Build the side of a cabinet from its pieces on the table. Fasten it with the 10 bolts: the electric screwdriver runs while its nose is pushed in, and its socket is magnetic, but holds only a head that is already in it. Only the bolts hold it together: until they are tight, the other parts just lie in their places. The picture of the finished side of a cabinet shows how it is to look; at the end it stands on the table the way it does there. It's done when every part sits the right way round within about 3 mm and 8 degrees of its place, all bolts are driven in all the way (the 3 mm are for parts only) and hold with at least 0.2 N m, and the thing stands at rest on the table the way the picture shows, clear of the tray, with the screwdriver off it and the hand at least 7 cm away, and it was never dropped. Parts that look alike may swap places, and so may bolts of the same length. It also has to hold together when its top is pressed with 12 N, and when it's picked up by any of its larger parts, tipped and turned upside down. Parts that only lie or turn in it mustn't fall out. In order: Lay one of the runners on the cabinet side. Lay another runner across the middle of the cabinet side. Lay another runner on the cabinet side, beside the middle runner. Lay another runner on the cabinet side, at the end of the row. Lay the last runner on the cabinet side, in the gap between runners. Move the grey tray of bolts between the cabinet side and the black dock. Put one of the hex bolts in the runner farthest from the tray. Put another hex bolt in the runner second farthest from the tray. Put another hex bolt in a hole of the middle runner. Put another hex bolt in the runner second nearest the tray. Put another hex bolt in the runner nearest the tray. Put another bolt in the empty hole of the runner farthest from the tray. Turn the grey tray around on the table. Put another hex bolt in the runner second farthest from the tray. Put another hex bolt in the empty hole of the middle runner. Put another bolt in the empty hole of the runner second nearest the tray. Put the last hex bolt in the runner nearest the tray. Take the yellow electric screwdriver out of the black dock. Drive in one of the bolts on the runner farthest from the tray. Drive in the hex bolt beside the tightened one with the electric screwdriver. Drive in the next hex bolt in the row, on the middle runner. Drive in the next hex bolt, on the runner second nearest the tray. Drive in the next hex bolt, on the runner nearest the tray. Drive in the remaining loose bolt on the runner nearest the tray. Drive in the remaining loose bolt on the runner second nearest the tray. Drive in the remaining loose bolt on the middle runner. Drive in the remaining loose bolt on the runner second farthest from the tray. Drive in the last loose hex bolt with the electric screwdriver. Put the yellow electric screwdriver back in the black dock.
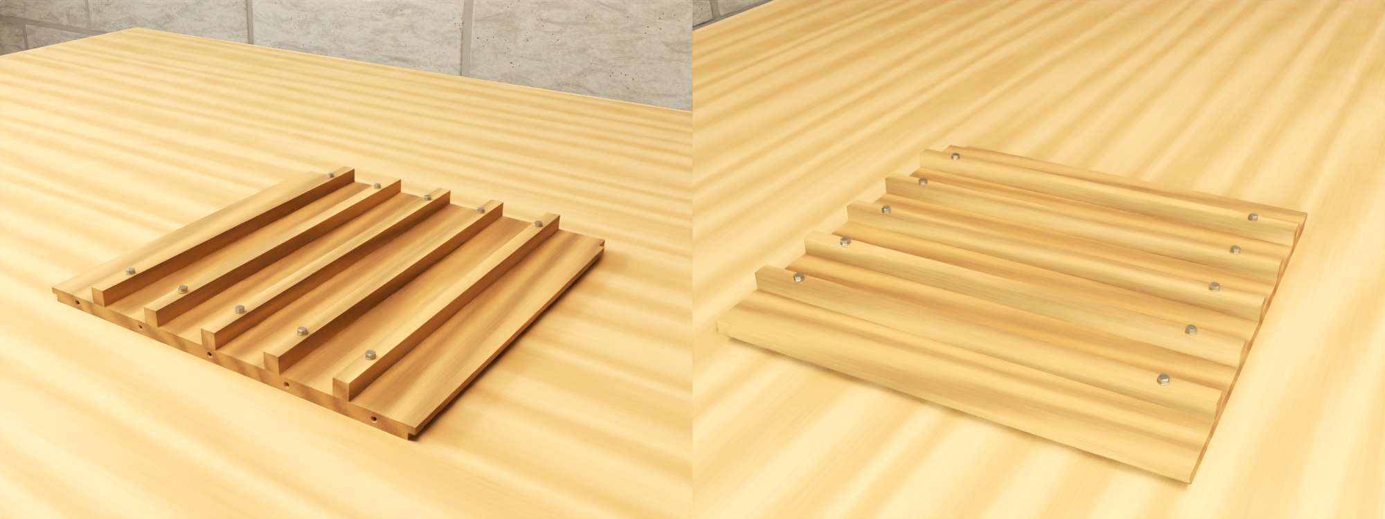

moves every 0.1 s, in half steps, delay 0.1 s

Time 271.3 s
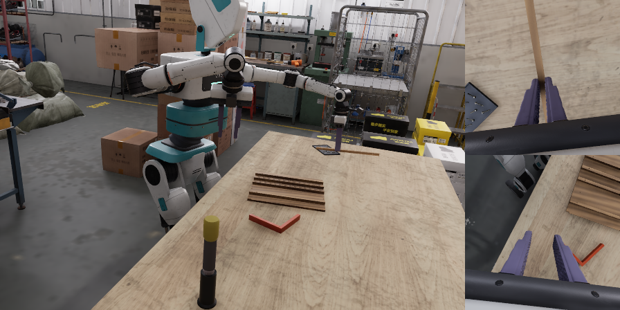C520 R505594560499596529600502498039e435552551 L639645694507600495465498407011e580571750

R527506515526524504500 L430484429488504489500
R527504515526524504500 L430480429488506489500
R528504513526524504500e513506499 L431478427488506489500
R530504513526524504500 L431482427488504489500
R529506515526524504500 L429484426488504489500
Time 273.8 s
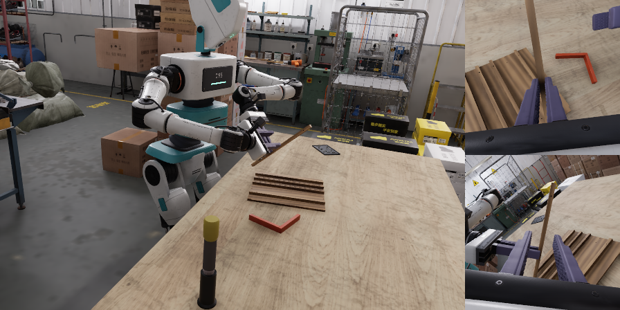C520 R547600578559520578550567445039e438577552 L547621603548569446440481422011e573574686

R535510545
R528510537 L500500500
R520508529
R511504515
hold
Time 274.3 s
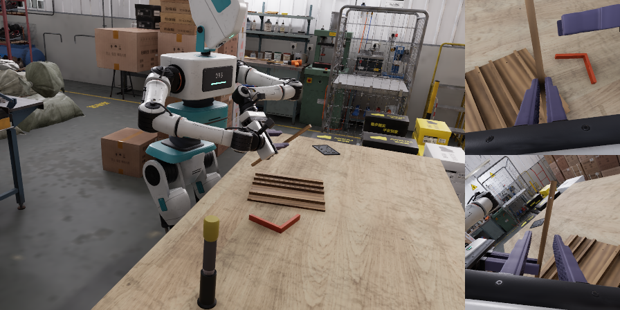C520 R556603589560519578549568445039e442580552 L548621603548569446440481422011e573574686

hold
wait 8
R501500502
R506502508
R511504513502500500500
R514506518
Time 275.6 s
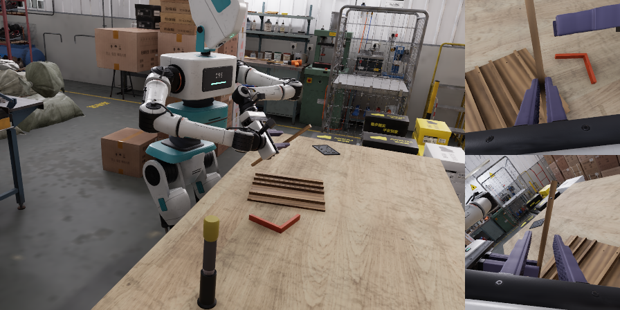C520 R557603590560519578549568445039e443580553 L547621603548569446440481422011e573574686

R518506521e514498501
R518504521
R516502518
R511504515
R506502510
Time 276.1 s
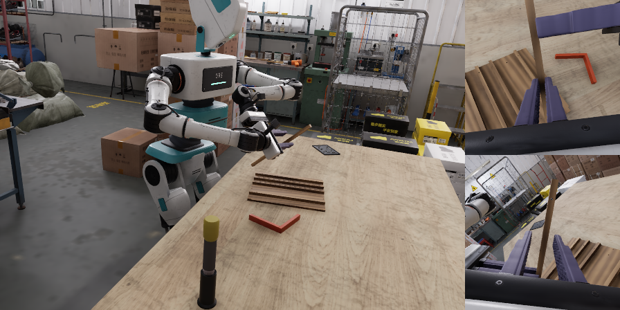C520 R561604596560519578549569446039e447581553 L548621603548569446440481422011e573574686

R503500505
hold
R500500500500500500460
hold
hold
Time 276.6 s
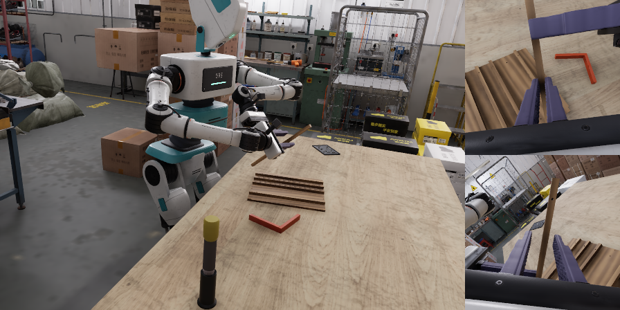C520 R562604597560519578549569446039e448581553 L547621603548569446440481422011e573574686

hold
hold
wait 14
L500502498500500500525
hold
hold
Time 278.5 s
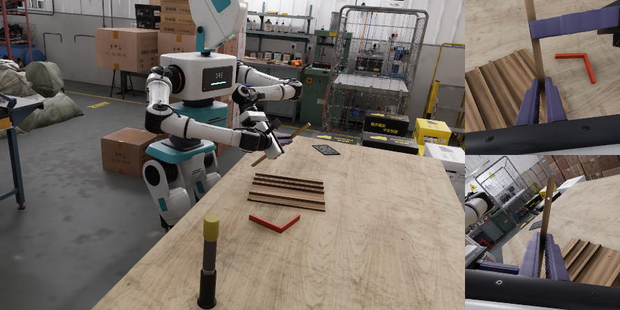C520 R562605597560519578549568445010e447581553 L547621603548569446440481422011e573574686

hold
hold
hold
hold
R500500498 L494492507
L488478518
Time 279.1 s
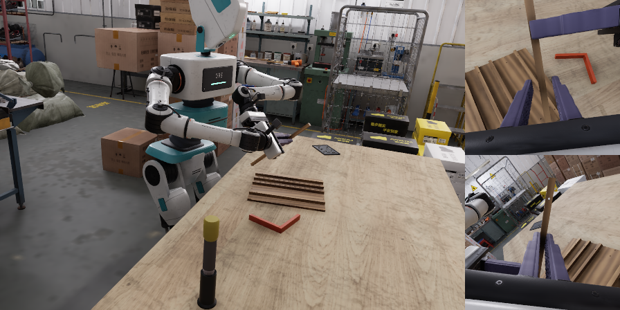C520 R562604597560519578549569446010e448581553 L547621603548569446440481422036e573574686

R494498492 L483466531
R488496483 L478460542502500500540e502478500
R483498476497500503500 L484464552506500501540
R484504474494502507500 L501472560507500506540e518474529
R492514480489504512500e493478494 L522488567512500509540e530462556
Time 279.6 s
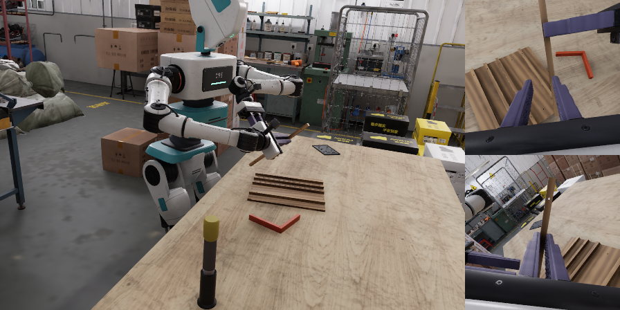C520 R560604594560520578548569445010e446580553 L543612612548570447440482422036e575570687

R502522490483504519500 L537502572516500512540e535470580
R513530499479506522500e517460498 L550512577517500514540
R519544506478506526500 L558522579519502517525e531504614
R523544507477508528500e533468499 L561518576521502517500
R522536509475508527500 L559510575519500515500
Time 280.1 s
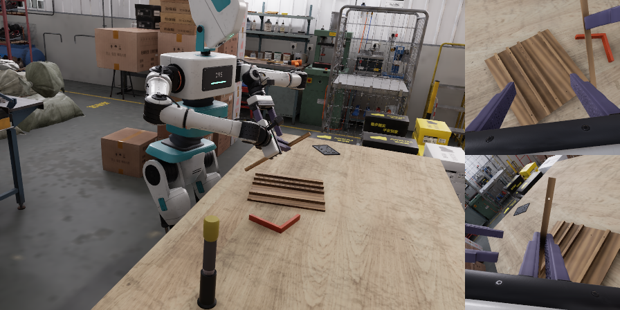C520 R561612591558542570533566433010e448573552 L553614632538582457441486421100e583566711

R522534513474506525500 L558512579519500515500
R522538513476506525500 L558516579519502517500
R522538511475508527500 L558516577519502517500e489496594
R521538509475508527500 L556516579519500515500
R521536509476506525500 L556516579519500515500
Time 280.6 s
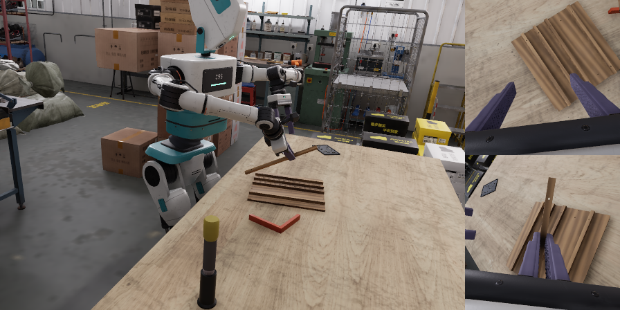C520 R567622595547570553513555417010e461561555 L569617653524593472441491420100e583566740

R521536509476506525500 L558516579519500515500
R521536509473508527500 L558514579519502515500e482496553
R519536508473508527500 L556516579519502515500
R517534508476506525500 L555516574519500515500
R517534506476506525500 L552514569518500512500
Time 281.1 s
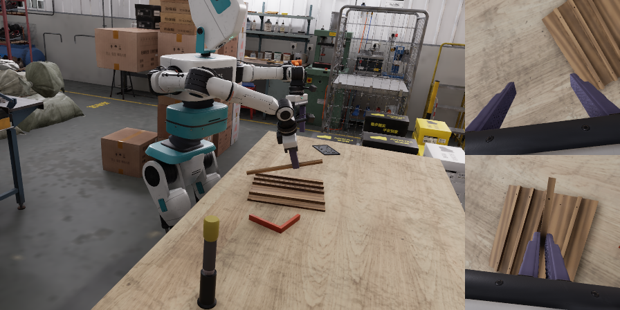C520 R572632597530590531496534406010e480551566 L585621675509599488441496419100e578566757

R517534506476508525500 L543510555514502509500
R518534510476508525500 L531508542511502507500
R518536510476506523500 L519504525507500504500
R517538508479504520500 L508502510
R513540507484504515500
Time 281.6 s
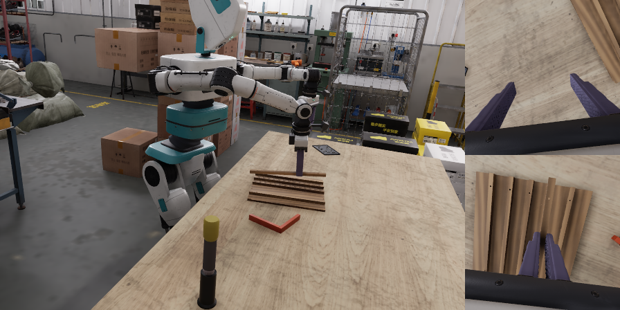C520 R577642599508599509484510402010e500553586 L595624689500600500441500420100e576566761

R509544506490502508500
R505548503495502503500
R502548499
R500540498500500500500
R500530500
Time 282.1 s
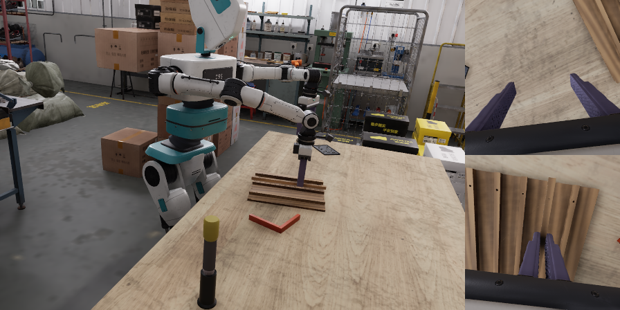C520 R579654600500600501481501402010e507565598 L595624689500600500441500419100e576566761

R500518500
hold
hold
hold
hold
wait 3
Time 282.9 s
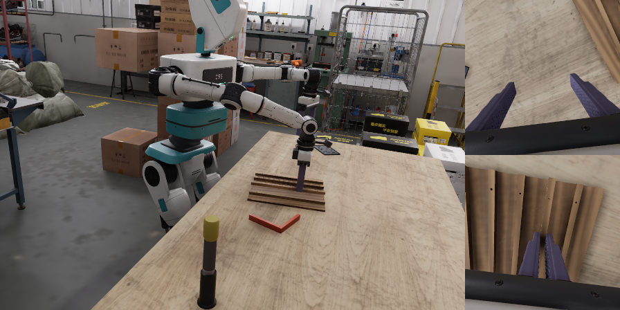C520 R579658600500600501482501402010e507568599 L595624689500600500441500419100e576566761

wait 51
R500504500
R502510500500500502500
R502514500
R502514500
R500510500
hold
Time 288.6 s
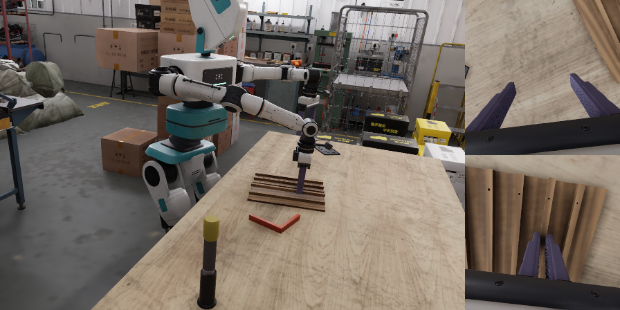C520 R579661600499600501482500402010e508571601 L595624689500600500441500419100e576566761

R500500500e499508498
hold
hold
hold
hold
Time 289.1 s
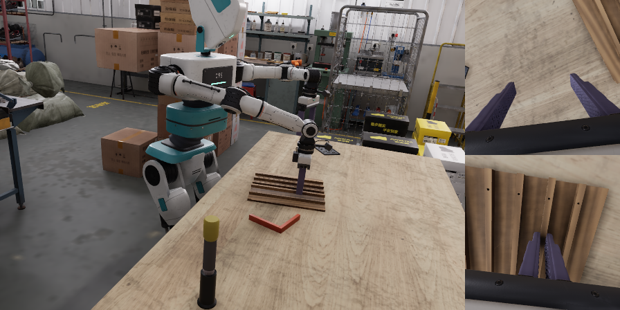C520 R579661600499600500482500402010e508572601 L595624689500600500441500419100e576565761

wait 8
R500502500
R500506500
R500510500
R500508500
R500506500
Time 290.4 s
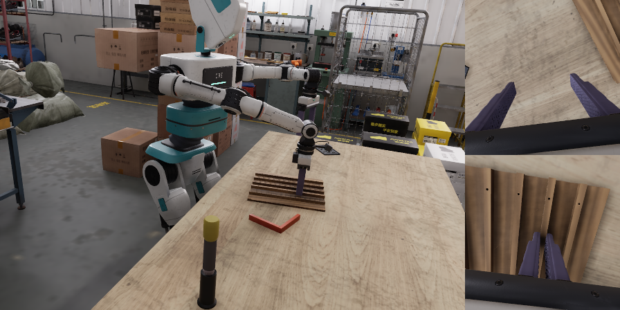C520 R579663600499600500482500402010e508573601 L595624689500600500441500419100e576565761

R498506500
R498506500
R500506498
R500508498
R499510498
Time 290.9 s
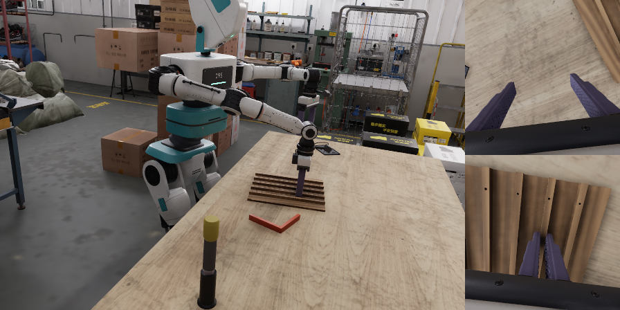C520 R579663600500600500482500402010e508574602 L595624689500600500441500419100e576565761

R500500500
hold
hold
hold
hold
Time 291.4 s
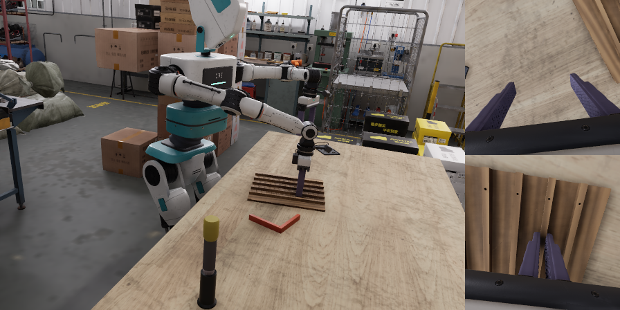C520 R579663600499600500482500402010e508574602 L595624689500600500441500419100e576566761

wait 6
R498502500500500500528
hold
hold
hold
hold
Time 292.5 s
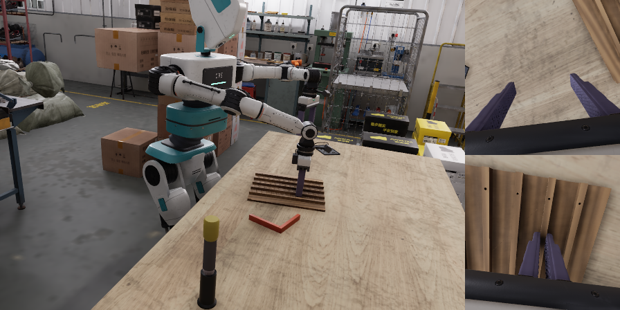C520 R579663600500600500482500402017e508574601 L595624689500600500441500419100e576565761

hold
R500496500
R500490500
R500482500
R498472501
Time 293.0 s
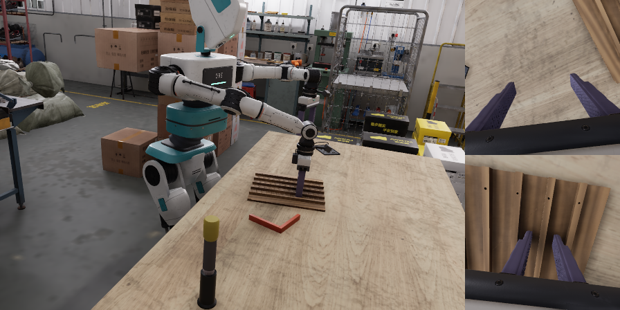C520 R579663600500600500482500402038e508573601 L595624689500600500441500419100e576565761

R496458499
R494442499
R492434500
R491432502
R493438503
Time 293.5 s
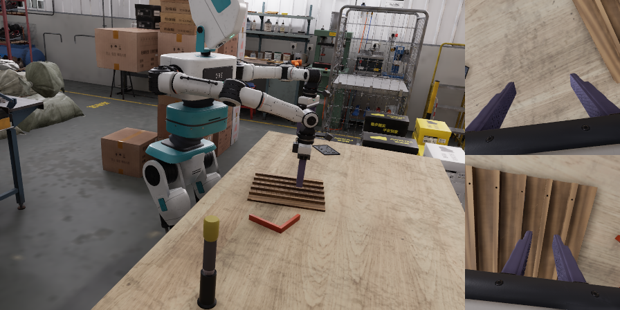C520 R578650600500600500482500402038e506563595 L595624689500600500441500419100e576565761

R495452503
R496468501
hold
R500496500
hold
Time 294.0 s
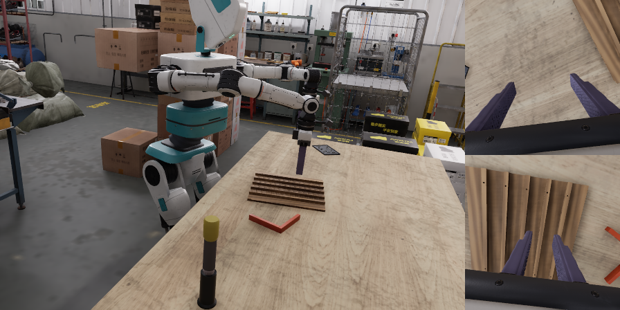C520 R577639600500600500482500402038e504555592 L595624689500600500441500419100e576565761

hold
hold
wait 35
L500500500500500500522
L506502508500502500500
L516508520500506500500
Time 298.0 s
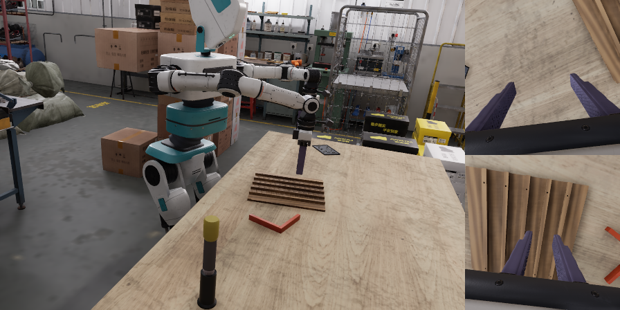C520 R577638600499600500482500402038e504555592 L595624689500600500441500420100e576565761

L528514537500512500500
L539520552500516500500
L547522562500520500500
L554524570500522500500
L557524573500522500500
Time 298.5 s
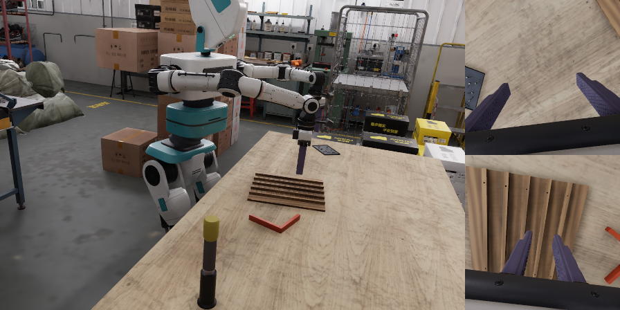C520 R577638600499600500482500402038e504555592 L605629702500600500430500429122e572566768

L560524571500522498500
L558526571500522498500
L555526572500522498500
L554526576500524498500
L556526579500524498500
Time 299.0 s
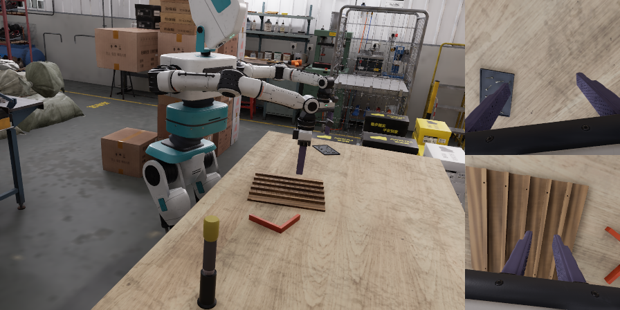C520 R577638600500600500482500402038e504555592 L621636722500600500416500446122e567567774

L556528577500522498500
L555526572502522499500
L553524565502522499500
L550522559500520498500e512500484
L540520548500516498500
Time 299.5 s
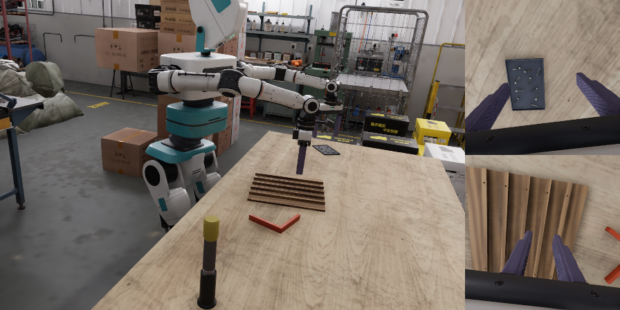C520 R577638600499600500482500402038e504555592 L636643742500600500406500465122e567568774

L531516536500514498500
L518510521
L508502508
hold
hold
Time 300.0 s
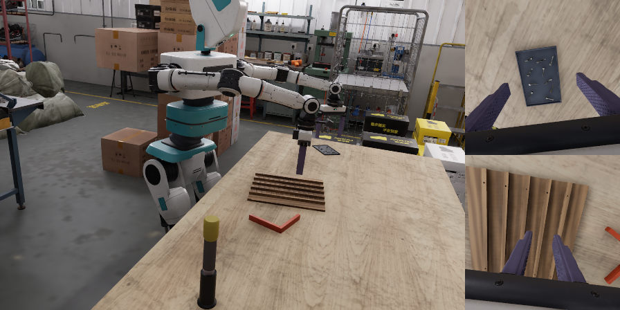C520 R577638600499600500482500402038e504555592 L641646749500600500404500472122e570569771

hold
hold
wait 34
L501512504500502500500
L504526509
L505540513
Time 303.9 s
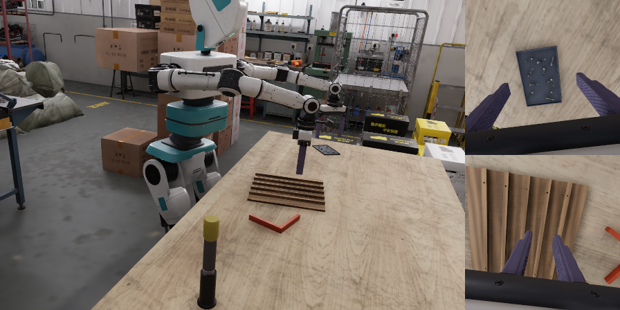C520 R577638600499600500482500402038e504555592 L641647749501600500404500473122e570569771

L505550515
L503552513
L504546509
L503534505
L502522500
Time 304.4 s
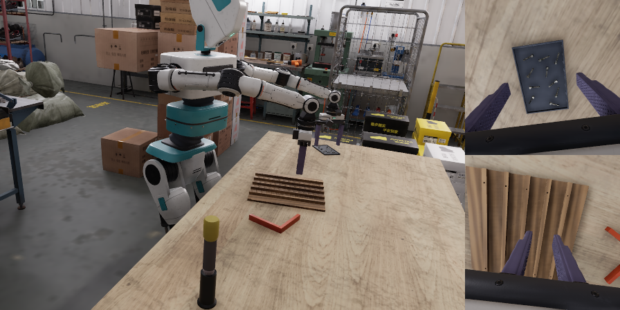C520 R577638600499600500482500402038e504555592 L642658753500600500404500473122e571573768

L500512500
hold
hold
hold
hold
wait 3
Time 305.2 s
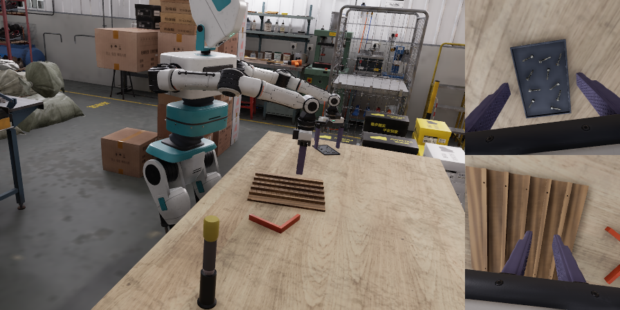C520 R577638600499600500482500402038e504555592 L643662753500600500404500473122e571575767

L500504500
L500508502
L498510501
L498510500
L498510500
L500508500
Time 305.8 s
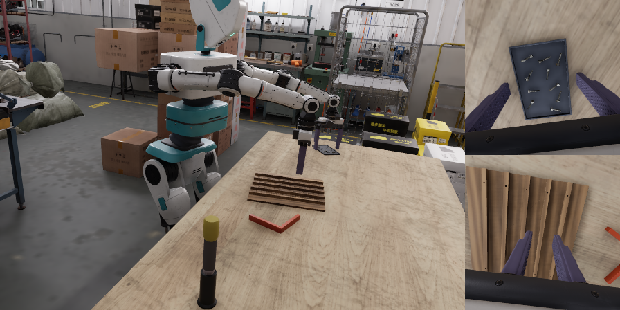C520 R577638600499600500482500402038e504555592 L642664753500600500404500473122e571575767

hold
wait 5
L500500500500500500460
L500500500500500500460
L500500500500500500460
hold
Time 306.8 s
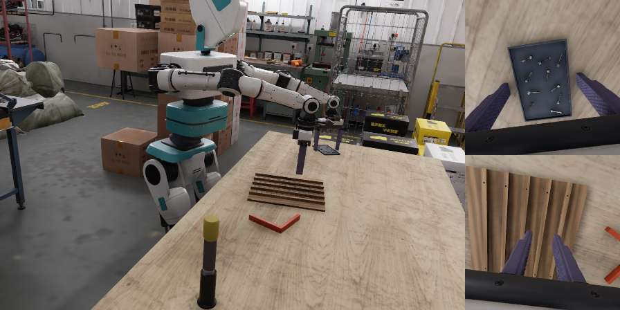C520 R577638600499600500482500402038e504555592 L642665753500600500404500473122e572576766

L500500500500500500480
hold
hold
hold
hold
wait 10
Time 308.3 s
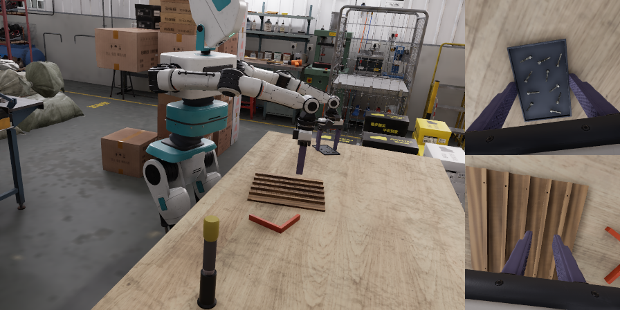C520 R577638600499600500482500402038e504555592 L642665753500600500404500473096e571576766

hold
hold
hold
hold
hold
hold
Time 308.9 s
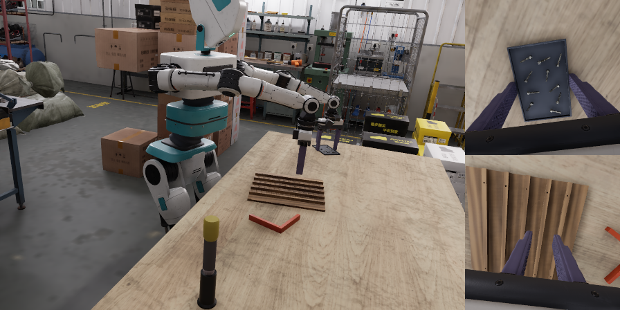C520 R577638600499600500482500402038e504555592 L642665753500600500404500473096e572576766

hold
hold
hold
hold
hold
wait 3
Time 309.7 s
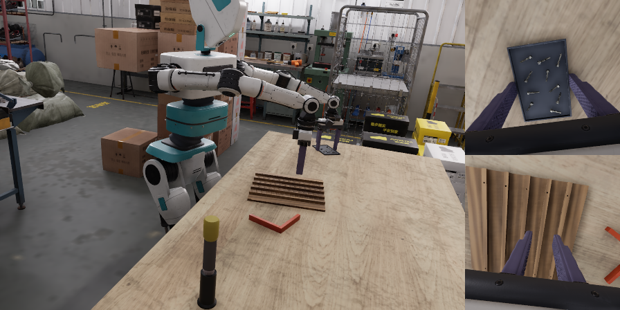C520 R577638600499600500482500402038e504555592 L642665753500600500404500473096e572576766

hold
hold
hold
hold
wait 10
R494500499 L502494500
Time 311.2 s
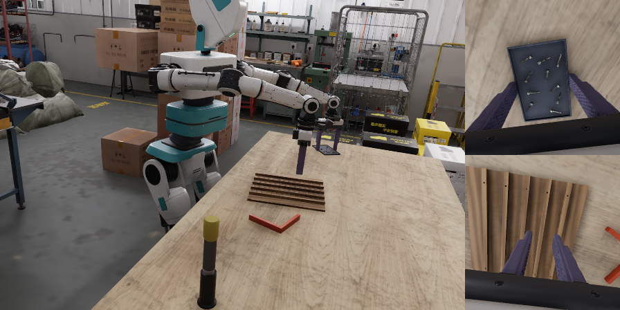C520 R577638600499600500482500402038e504555592 L642665753500600500404500473096e572576766

R479498491 L502476500
R462494479500502500500 L500452500500502500500
R442488466 L495422497
R429486459500502500500 L490414491500506500500
R422486457500504500500 L481422483500514500500
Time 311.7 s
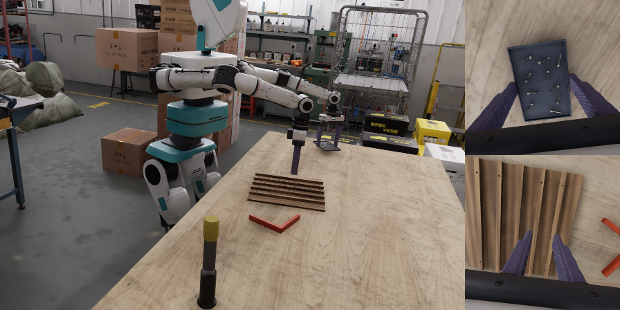C520 R569637596500600500481500402038e498550583 L642657753500600500403500474096e570573769

R418486454 L469440472500522500500
R414484454501502502500 L459456466498528500500
R412484453501504502500 L450466460498534500500
R410486453500504502500e420472457 L448472457500536500500
R410488453500504502500 L449474455500538500500
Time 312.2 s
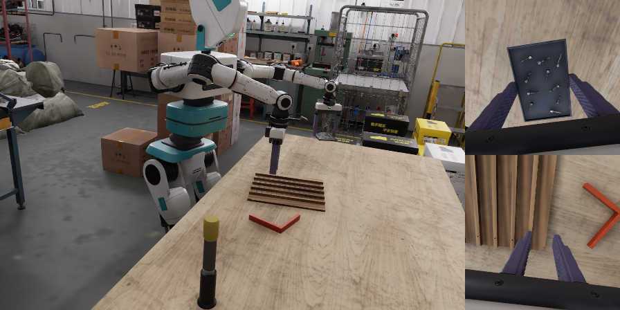C520 R547633584500600500478500402038e478541567 L633643746501600500400501496096e565567777

R411486451 L449472455500538502500
R411486451500502502500 L449472455500536502500
R411486451500504502500e407508468 L451474456500536500500
R413486449 L448474457500538500500
R415484450500502502500 L448472457500538502500
